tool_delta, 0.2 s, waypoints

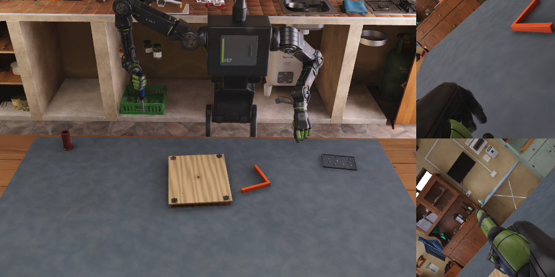R -247 873 1708, 86 0 -51, -51 0 -86, 0, tips 65 95 80, 23 47 74, 5 45 74, -12 43 73, -29 45 71. L 426 1152 1641, 1 100 -8, -3 8 100, 6, tips 18 -32 107, 18 -62 108, 6 -44 74, -10 -41 66, -22 -39 60. Base. Camera 1201, 1 57 82, 100 -1 0

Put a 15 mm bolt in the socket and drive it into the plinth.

R500500500500499500500t500500499i500500496m500500496r500500496l500500499 L500500500500500500499t500500500i500500500m500500500r500500499l500500500 B487548500
